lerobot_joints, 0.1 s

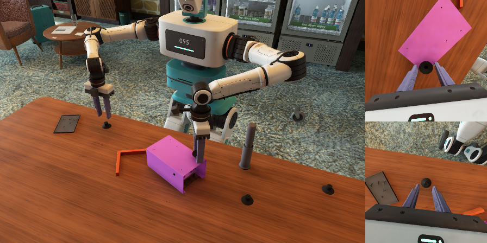R joints 72 62 -81 113 -100 87 -140, 410 -286 71, 0 0 -100, -18 98 0, 42. L joints 110 52 -118 107 -82 76 1, 448 263 126, 1 1 -100, -77 -64 -1, 58. Torso joints 333. Base. Camera 1130 641 837, -68 -45 -59, -55 83 0
{"right_j1.pos": 72.4, "right_j2.pos": 62.3, "right_j3.pos": -81.5, "right_j4.pos": 113.2, "right_j5.pos": -100.1, "right_j6.pos": 86.6, "right_j7.pos": -139.7, "right_grip.pos": 33, "left_j1.pos": 109.6, "left_j2.pos": 52.0, "left_j3.pos": -117.5, "left_j4.pos": 106.9, "left_j5.pos": -82.4, "left_j6.pos": 75.5, "left_j7.pos": 1.1, "left_grip.pos": 45, "t1.pos": 332.8, "forward.pos": 0.0, "left.pos": 0.0, "turn_left.pos": 0.0}

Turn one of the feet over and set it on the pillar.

{"right_j1.pos": 72.4, "right_j2.pos": 62.3, "right_j3.pos": -81.5, "right_j4.pos": 113.2, "right_j5.pos": -100.1, "right_j6.pos": 86.6, "right_j7.pos": -139.7, "right_grip.pos": 33, "left_j1.pos": 109.7, "left_j2.pos": 52.1, "left_j3.pos": -117.5, "left_j4.pos": 106.9, "left_j5.pos": -82.4, "left_j6.pos": 75.6, "left_j7.pos": 1.1, "left_grip.pos": 47, "t1.pos": 332.8, "forward.pos": 0.0, "left.pos": 0.0, "turn_left.pos": 0.0}
